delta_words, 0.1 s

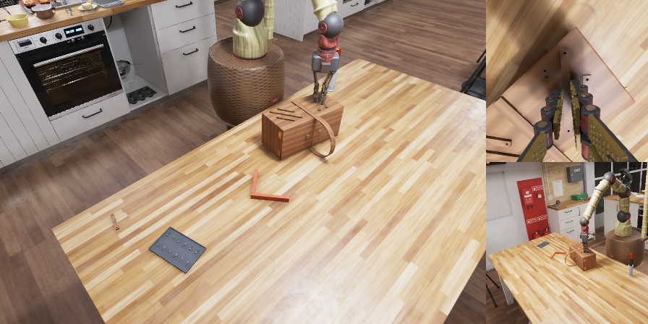R 285 654 1094, 0 100 0, 99 0 -13, 10. Base. Camera 1587, -2 67 74, 100 2 0

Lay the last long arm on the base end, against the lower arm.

R down 2 away 1 tipaway 0 close 10 B500500500
